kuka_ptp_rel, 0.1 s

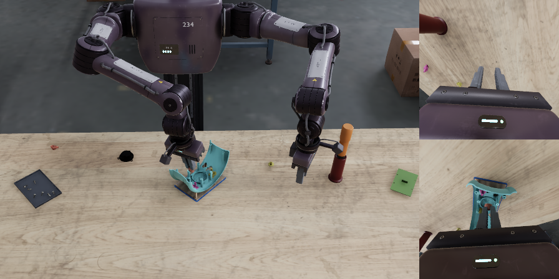R joints 100 7 -108 76 -71 27 9, 479 40 111, -20 15 -97, -47 -88 -5, 6. L joints 100 54 -105 76 -84 7 -5, 542 383 121, 0 0 -100, 89 -45 0, 26. Torso joints 664. Base. Camera 1567 87 1176, -75 1 -66, 1 100 0

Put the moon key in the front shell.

R: PTP_REL {A1 -1.59, A2 -0.50, A3 -1.03, A4 -1.25, A5 1.12, A6 -0.30, A7 0.34}
R: GRIP(0.0)
L: PTP_REL {A1 -0.51, A2 0.01, A3 -0.12, A4 -0.04, A5 0.60, A6 -0.15, A7 0.01}
SET_torso({t1 4.8})
